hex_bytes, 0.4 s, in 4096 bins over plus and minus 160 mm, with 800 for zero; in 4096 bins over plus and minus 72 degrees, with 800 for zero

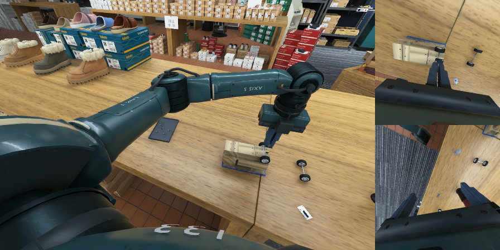R 444 220 57, -1 100 -1, -17 1 98, 110. L 258 371 334, 0 100 0, 96 0 -28, 5. Base. Head 35 42. Camera 505, 0 67 74, 100 0 0

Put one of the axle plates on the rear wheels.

8008008008008008000007FF81987B7FA8007DDFFF800800800800800
